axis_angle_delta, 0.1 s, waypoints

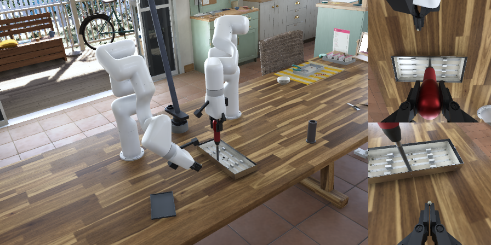R 432 -189 61, 18 68 -71, 97 -25 0, 2. L 407 -44 206, 1 -1 -100, -100 6 -1, 35. Camera 1476 -857 920, -76 46 -46, 55 83 -8

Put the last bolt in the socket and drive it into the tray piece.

right position: 0.0 0.1 0.1; gripper: 0.0
left position: -0.1 0.1 -0.3; rotation: 0.27 0.68 -0.68 0.8; gripper: 0.0
